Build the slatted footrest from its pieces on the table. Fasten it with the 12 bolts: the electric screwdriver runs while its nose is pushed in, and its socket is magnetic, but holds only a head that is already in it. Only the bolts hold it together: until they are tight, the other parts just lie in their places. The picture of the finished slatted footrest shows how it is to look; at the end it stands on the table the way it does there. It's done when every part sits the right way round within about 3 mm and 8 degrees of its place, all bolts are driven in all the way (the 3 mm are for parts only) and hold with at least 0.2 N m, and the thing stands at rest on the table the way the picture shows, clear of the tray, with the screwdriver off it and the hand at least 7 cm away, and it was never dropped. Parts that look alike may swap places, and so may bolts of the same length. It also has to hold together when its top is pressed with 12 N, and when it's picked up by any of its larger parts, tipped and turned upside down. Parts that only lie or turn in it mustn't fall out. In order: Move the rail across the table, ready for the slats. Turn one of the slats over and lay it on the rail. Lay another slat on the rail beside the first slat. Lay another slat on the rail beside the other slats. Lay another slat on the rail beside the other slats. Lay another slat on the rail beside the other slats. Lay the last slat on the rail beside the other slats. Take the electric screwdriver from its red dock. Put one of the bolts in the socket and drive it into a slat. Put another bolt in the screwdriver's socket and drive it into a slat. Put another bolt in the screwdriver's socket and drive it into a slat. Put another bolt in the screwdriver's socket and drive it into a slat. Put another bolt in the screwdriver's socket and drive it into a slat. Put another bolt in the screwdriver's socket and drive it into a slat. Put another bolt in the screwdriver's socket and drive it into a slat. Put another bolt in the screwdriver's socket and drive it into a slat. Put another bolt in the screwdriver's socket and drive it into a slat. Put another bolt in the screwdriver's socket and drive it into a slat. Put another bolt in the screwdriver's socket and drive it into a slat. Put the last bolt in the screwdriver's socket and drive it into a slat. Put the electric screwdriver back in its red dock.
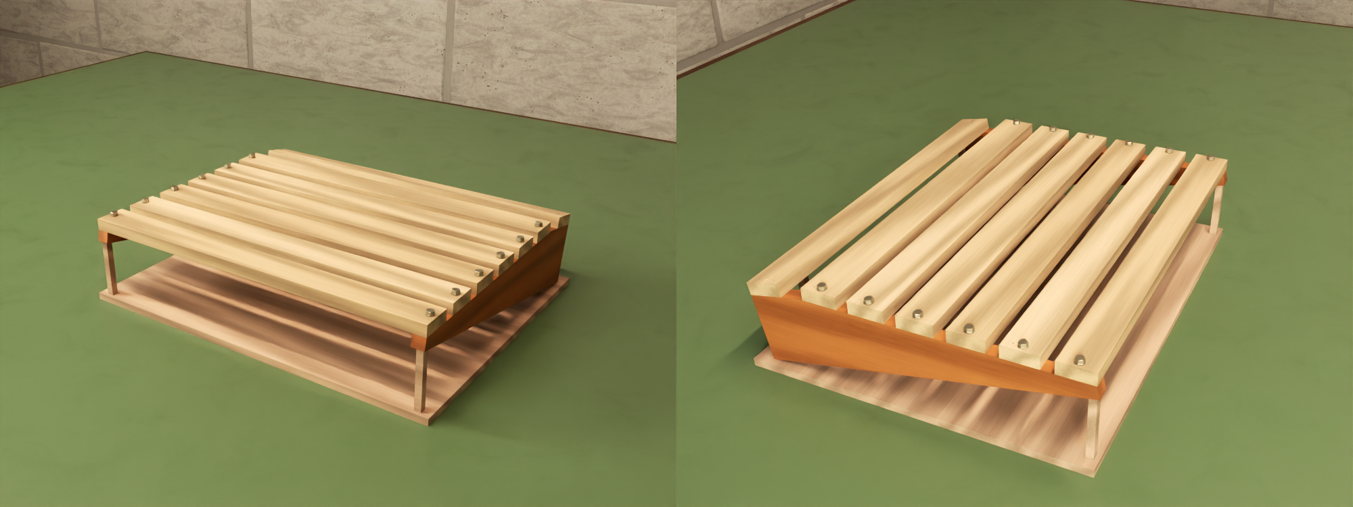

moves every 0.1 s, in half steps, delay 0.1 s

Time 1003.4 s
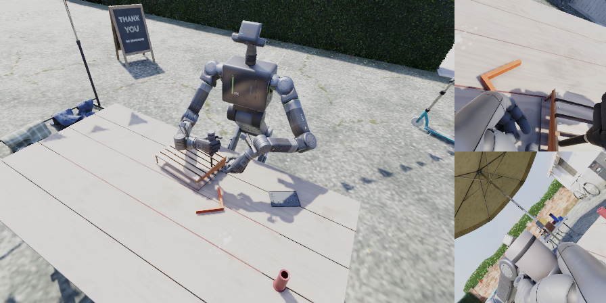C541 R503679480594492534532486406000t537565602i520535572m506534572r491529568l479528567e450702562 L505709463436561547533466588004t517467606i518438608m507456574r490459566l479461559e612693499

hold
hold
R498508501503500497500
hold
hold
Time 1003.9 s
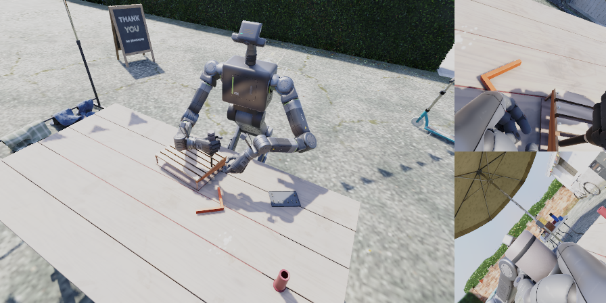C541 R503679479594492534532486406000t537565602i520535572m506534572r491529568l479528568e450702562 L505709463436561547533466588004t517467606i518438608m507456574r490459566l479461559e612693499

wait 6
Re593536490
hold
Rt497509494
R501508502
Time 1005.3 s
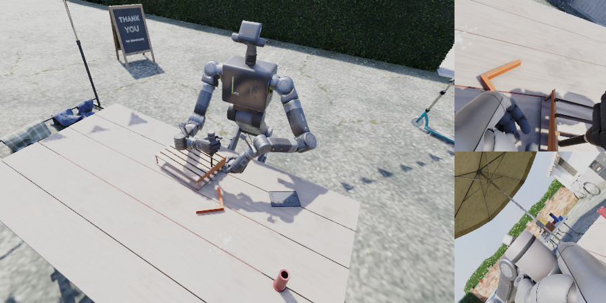C541 R503679479594492534532486406000t537565602i520535572m506534572r491529568l479528567e461706560 L505709463436561547533466588004t517467606i518438608m507456574r490459566l479461559e612693499

hold
Ri501510482
hold
hold
hold
hold
Ri502510482
Rr498514483
Rl500511480
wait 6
R500506502 L502496499t500502501i500499500
R498500501e495502503 L514490495
R494496499505500495500l499511480e487498503 L528482486t500502500
R486492488511500490500e484492498 L547474479500500498500
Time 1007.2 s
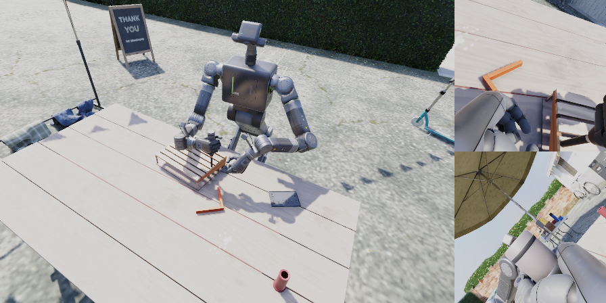C541 R503679479594492534532486406000t536565602i519535572m505534572r491529569l479528567e461706560 L507708462436561547533466588006t517468607i518437608m507456574r490459566l479461559e613692498

R479490478519500482500 L565468471499496496500
R469490466526500478500 L583472465499490489500
R465494460531500475500 L595484468499482481500
R463496458532500473500i503510482 L600502471497474472500
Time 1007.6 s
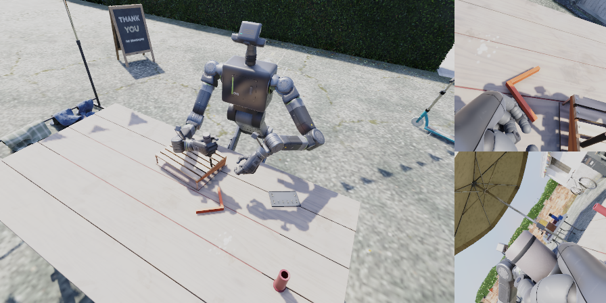C541 R497676473591474531531497405000t536565602i519535572m505534572r491529569l479528567e459703556 L524703455438566543525465590007t517469606i518437608m507456574r490459566l479461559e624685499

R461500457532500471500 L601520476494466466500
R461504457534500471500 L601530476494460459500
R468506465529502476500 L598536477494458457500
R483502479518502486500r499514483 L600538478495456455500
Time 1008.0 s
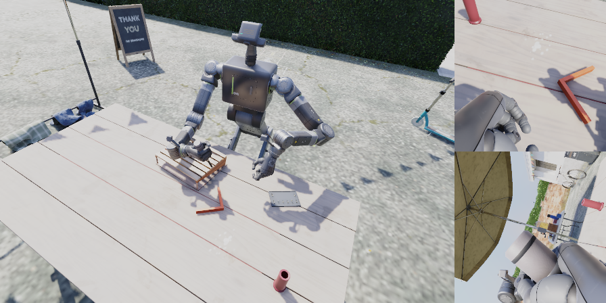C541 R490676464585453523532511406000t536565602i520535572m505534572r491529568l479528567e460699551 L546709449448582525491466594007t517469606i518437608m507456574r490459566l479461559e634678502

R495494495 L600540480493456455500
R501484502 L600538478493456455500
R501476504500500498500 L601538474493456453500
R501474504 L597538475495456453500
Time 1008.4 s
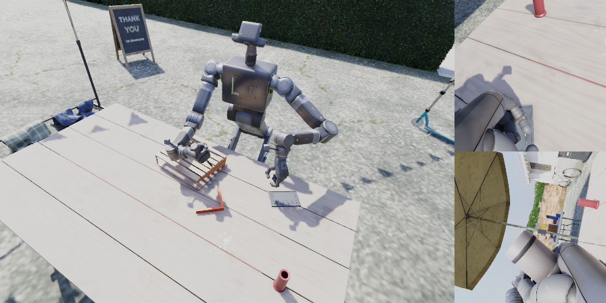C541 R489674462584450522532513406000t536565602i520535572m505534572r491529569l479528567e460699551 L568718443470595508455478587007t517469606i518437608m507456574r490459566l479461559e637676503

R501474504i502510482 L590538477494458457500
R501464504500502500500 L577536480495464462500
R505454503498504500500 L564530483496470468500e484506490
R515448506492510500500m500508482e501510511 L545522486496478474500
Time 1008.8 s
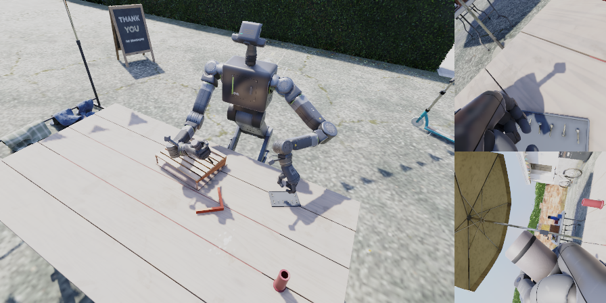C541 R489670463584449521531513406000t536565602i520535572m505534572r491529569l479528567e460699552 L584724439492600501433494574007t517469606i518437608m507456574r490459566l479461559e635677502

R531450510488518499500 L529514493498486485500
R548458516482526498500
R557466518478530497500e541540533 L504500501500498498500
R558474517476532496500e537534534 L500498502
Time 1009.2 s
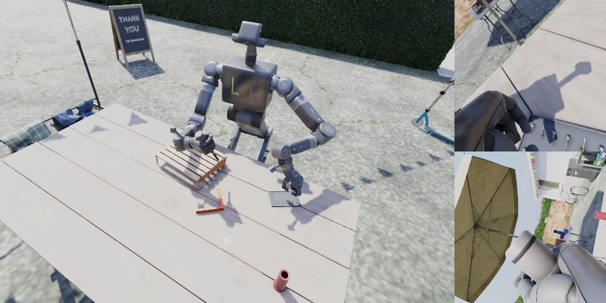C541 R498660464586450513516501401000t536565602i520535572m505534572r491529569l479528567e465706557 L590727438501600500426501568007t517469606i518437608m507456574r490459566l479461559e634678501

R548480512480528497500e528526528
R535488509486522497500e522518520
R521492507490514498500
hold
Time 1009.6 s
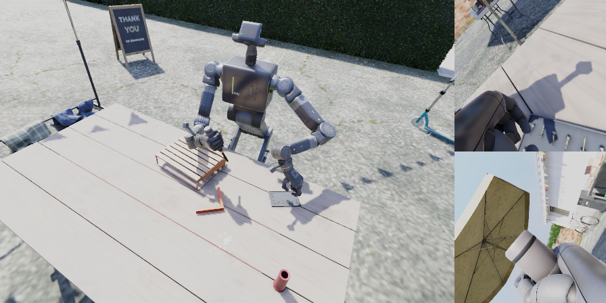C541 R506658465586449505500490400000t536565602i520535572m505534572r491529568l479528567e470710561 L590727437502600500426501568007t517469606i518437608m507456574r490459566l479461559e633678501

R503494503
hold
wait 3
R499496504500500502500l499511480
hold
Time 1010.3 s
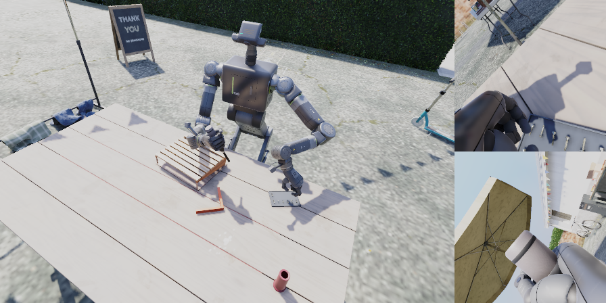C541 R506658465586449505499490401000t536565602i520535572m505534572r491529568l479528567e470710561 L590727437502600500426501568007t517469606i518437608m507456574r490459566l479461559e633678501

hold
hold
hold
Rr498514482
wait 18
L496502499499502498500
L490508498
L483520494497506497500
Rl499511479 L478530490495508497500
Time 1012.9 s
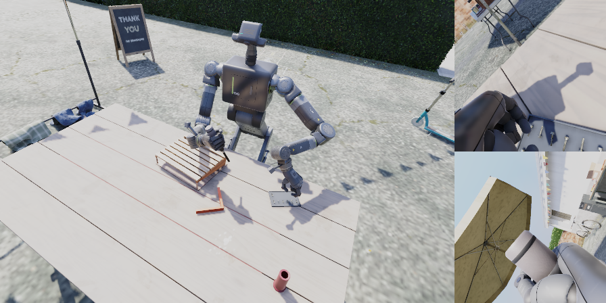C541 R506658465586449505499490401000t536565602i520535572m505534572r491529568l479528567e470710561 L589728437503600499427502568007t517469606i518437608m507456574r490459566l479461559e632678500

Rr499514483 L476536490495510497500
L476536490497510497500
L483530494497506497500
L490522498499504498500
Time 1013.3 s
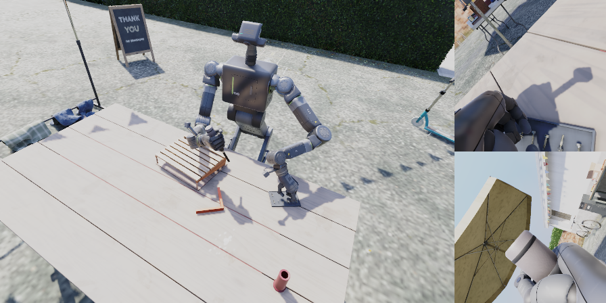C541 R506658465586449505499490401000t536565602i520535572m505534572r491529568l479528567e470710561 L584735434505600497432506573007t517469606i518437608m507456574r490459566l479461559e627683500

L496514501
L498508501
hold
hold
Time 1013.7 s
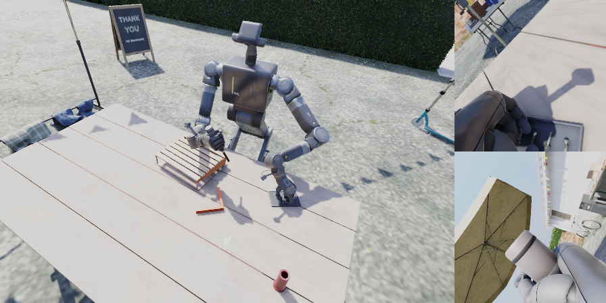C541 R506658465586449505499490401000t536565602i520535572m505534572r491529568l479528567e470710561 L583739434506600496433507574007t517469606i518437608m507456574r490459566l479461559e627684500

Rl500511479 L500496502
hold
Rr498514483
hold
L500500502
hold
L500502502
L500500502
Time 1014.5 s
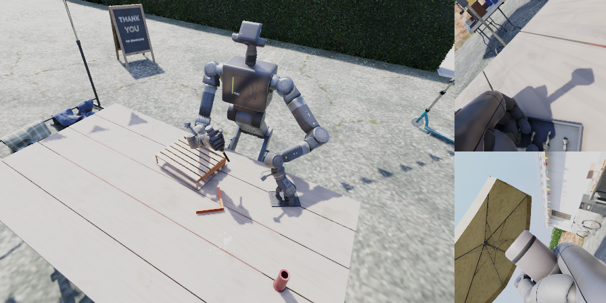C541 R506658465586449505499490401000t536565602i520535572m505534572r491529568l479528567e470710561 L583739433506600496433507574007t517469606i518437608m507456574r490459566l479461559e626684500

Rl499511480 L499502504
hold
L500502502
L500502502t500498501i500503500
L500504502t500499500i500501499
Lt501497499i501503498m500500499r500500498l500499499
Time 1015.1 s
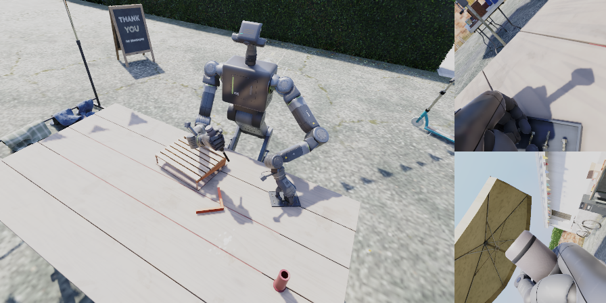C541 R506658465586449505499490401000t536565602i520535572m505534572r491529568l479528567e470710561 L583740433505600496433507574006t517468606i518439608m507456574r490459566l479461559e626684500

Lt501494498i501505497m500500497r500500497l501500497
Li501505498l501500497
Lm500500497r500500497l501499497
Lt500498500i500502500m500500497r500500497l501500498
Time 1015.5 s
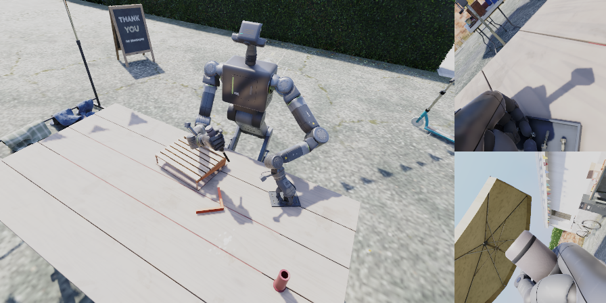C541 R506658465586449505499490401000t536565602i520535572m505534572r491529568l479528567e470710561 L583740433505600496433507574000t518462603i519444605m507456571r490459563l479461556e626685500

L499500504t500498500i500502500m500500497l500500498
L499502504m500500497r500500497l500500498
Lt500498500i500502500m500500497l500500498
Li500502501m500500497r500499497l500499498
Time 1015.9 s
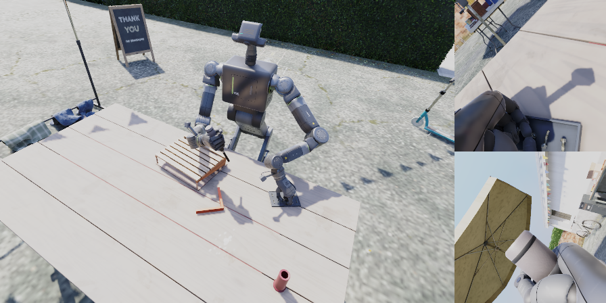C541 R506657465586449505499490401000t536565602i520535572m505534572r491529568l479528567e470710561 L583740433506600496433507574000t518460603i519445605m507456567r490460560l479460554e626685500

L500504502m500500497r500499497l500499498
Lt500498500i500503500m500500497
Lt500497500m500499498r500499498l500499499
L497504503500500500500
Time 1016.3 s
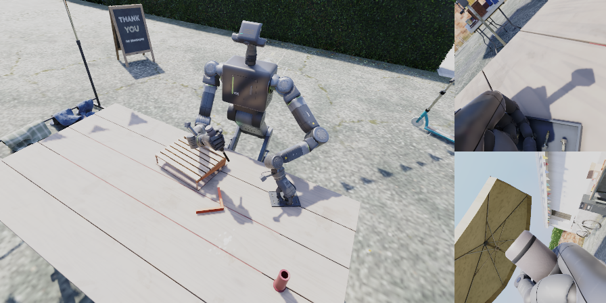C541 R506658465586449505499490401000t536565602i520535572m505534572r491529568l479528567e470710561 L584740433506600496433507574000t518460604i519446605m507456564r490459557l479459552e626685500

Lr500499499l500499499
L499504504t500497499r500499499
Li500503499
Rl500511480
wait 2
Le453602563
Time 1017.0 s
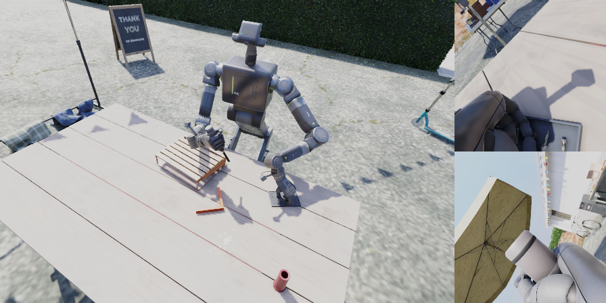C541 R506658465586449505499490401000t536565602i520535572m505534572r491529568l479528567e470710561 L583740433505600495433507574000t518460604i519446605m507455563r490457556l478458551e626685500

hold
Lt501497499i501504499
hold
hold
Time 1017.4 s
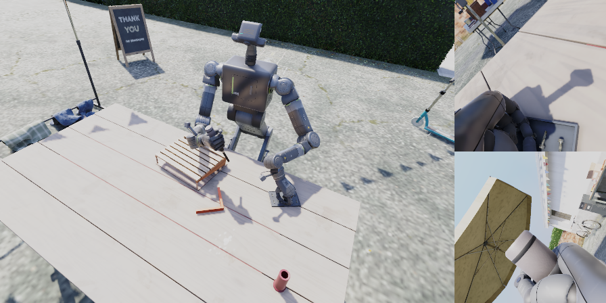C541 R506657465586449505499490401000t536565602i520535572m505534572r491529568l479528567e470710561 L583740433505600495433507574000t518460604i519446606m507455563r490457556l478458550e621697508

L501502502
Rl499511480 L501498502
L501490502
L501478504t500498500i500502499
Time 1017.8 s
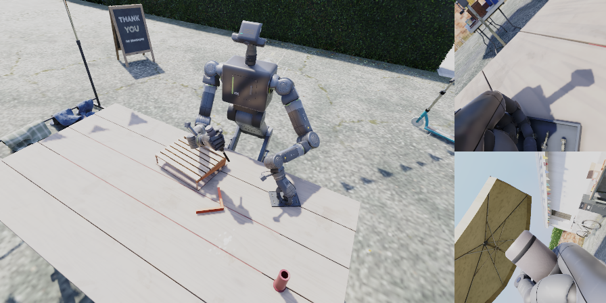C541 R506658465586449505499490401000t536565602i520535572m505534572r491529568l479528567e470710561 L583740433505600495433507574000t518460604i520447606m507455563r490457556l478458550e621697508

R499496504 L497460505500502502500i500501499m500500501r500500502l500500502
L492448508500506510500t500497499i500503499m500500502
L485448511499512520500t500496499
L477456517500518531500t500496498i500504498m499500500
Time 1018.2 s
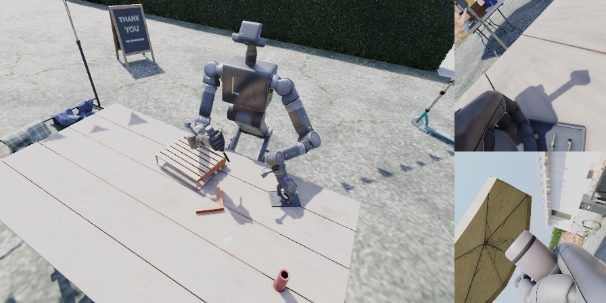C541 R506658465586449505499490401000t536565602i520535572m505534572r491529568l479528567e470710561 L583734434503600495434505575000t518460605i519447607m507455564r490457557l478458552e622696508

L469468523501526544500t500495498i501505497m500500499r499500499l501500499
L465476526501532552500e556490541
Rr499514482e488498499 L460484527500534556500m500500499r500500498l500500499
R504498501e484496500 L458486527500534558500
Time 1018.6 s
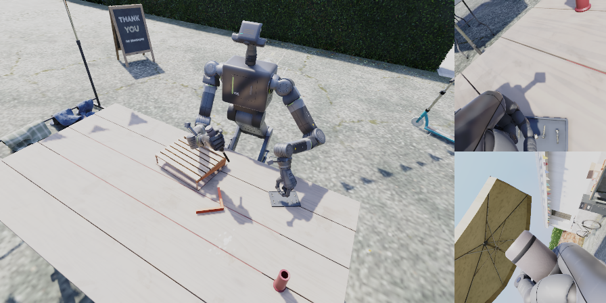C541 R506658465586449505499490401000t536565602i520535572m505534572r491529568l479528567e470710561 L575728438471596499451486586000t518459605i519447607m507455564r490457557l479458551e633694515

R511498497 L456490528499534560500r500499499
R522500493e498494493 L456490528499534560500m500500499
R535500490e499494489 L456492528499534560500
R545500486e500490485 L456492526501534560500
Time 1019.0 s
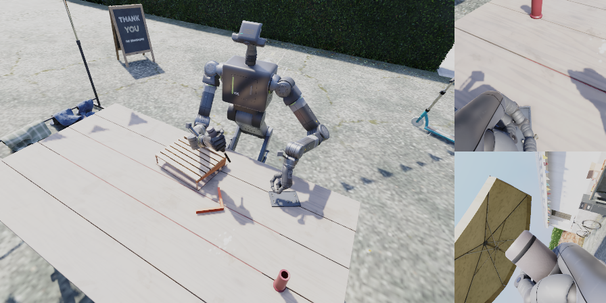C541 R508658464586449505499490401000t536565602i520535572m505534572r492529568l479528567e469709561 L565726443440580509477473594000t518459605i519447607m506455563r490457556l478458551e638694522

R552500482e507488481 L454494526501534560500
R557502479e510486478 L454494526499534560500
R559504480e510484476 L452496525499534560500
R557502479e508482475 L452492525500532558500
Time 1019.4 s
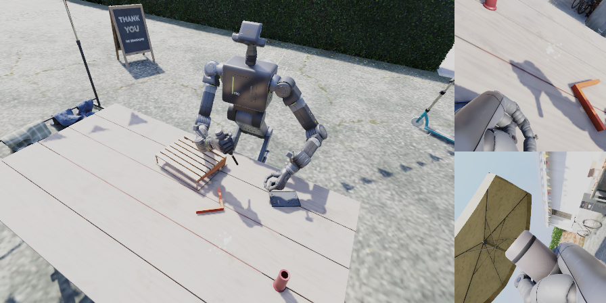C541 R520659460586449505500489401000t536565602i520535572m505534572r492529568l479528567e471706556 L553724449416546529516471594000t518459605i519447607m506455563r490457556l478458551e635701528

R557504479e511482474 L453484521500528549500
R554506481e513482474 L458480518499522539500
R549504484e514482477 L470476513499516527500
R542500488500502502500e513482481 L480478507500510516500
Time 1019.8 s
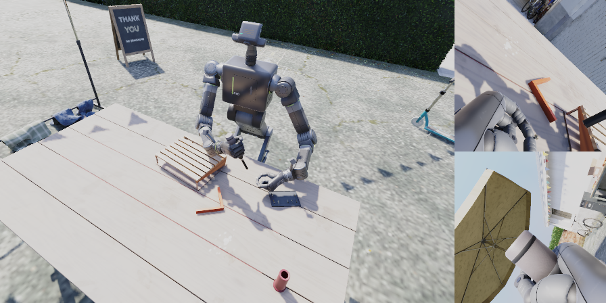C541 R531661455586449505500489401000t536565602i520535572m505534572r492529568l479528567e474703551 L544720453412519544540480589000t518459605i519447607m506455563r490457556l478458551e624708528

R531500491 L488480505
R517496496e502492490 L493484502
Rr498514483 L495492503
R500496502
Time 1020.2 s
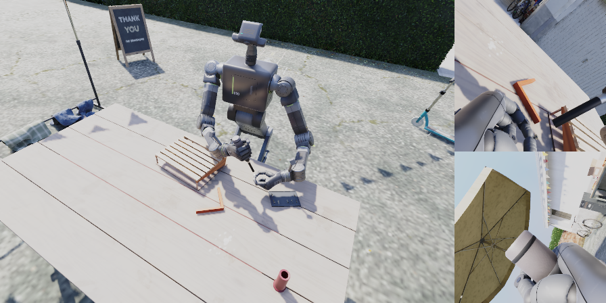C541 R537661453586449504499489401000t536565602i520535572m505534572r492529568l479528567e475701549 L541716454413514547544482588000t518459605i519447607m506455563r490457556l478458551e623708527

Lt501495498
hold
hold
hold
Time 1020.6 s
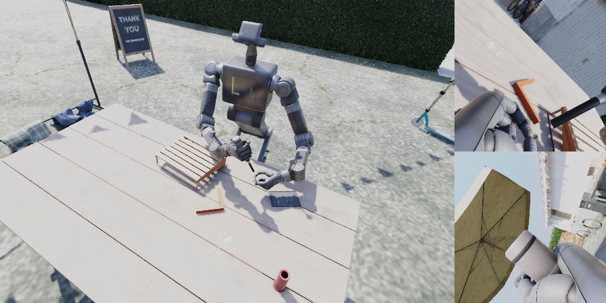C541 R537662453586449504499489401000t536565602i520535572m505534572r491529568l479528567e475701549 L541716454413514547544482588000t518459606i519447607m506455563r490457556l478458551e623708527

hold
hold
hold
Rl500511480
hold
L500496502
hold
hold
hold
hold
Rl499511480
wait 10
L500494502
L498488501
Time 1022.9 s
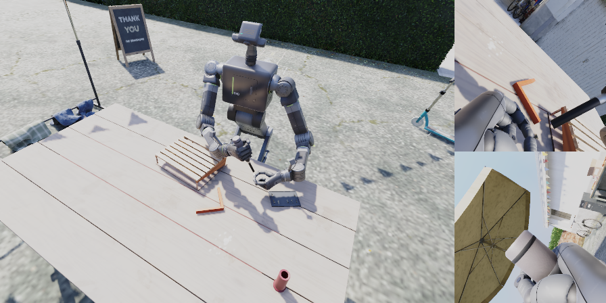C541 R537662453586449504499489401000t536565602i520535572m505534572r491529568l479528567e475701549 L541716454413514547544482588000t518459606i519447607m506455563r490457556l478458551e623708527

L498478500
Ri503510482 L499472498
Rm500508483 L499474496
L499478496
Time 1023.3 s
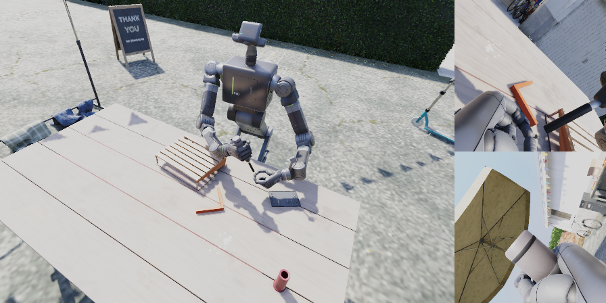C541 R537662453586449504499489401000t536565602i520535572m505534572r491529568l479528567e475701549 L541713453413514547544482588000t518459606i519447607m506455563r490457556l478458551e623708526

L499484498
hold
hold
hold
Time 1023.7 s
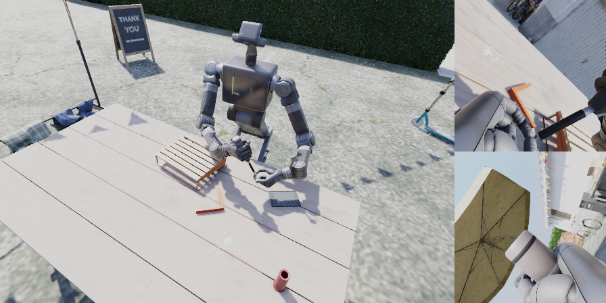C541 R537662453586449504499489401000t536565602i520535572m505534572r491529568l479528567e475701549 L541710452413514547544482588000t518459606i519447607m506455563r490457556l478458551e624707524

hold
Ri502510482
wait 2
L497498503
L497498505
L495496505
L495492503
hold
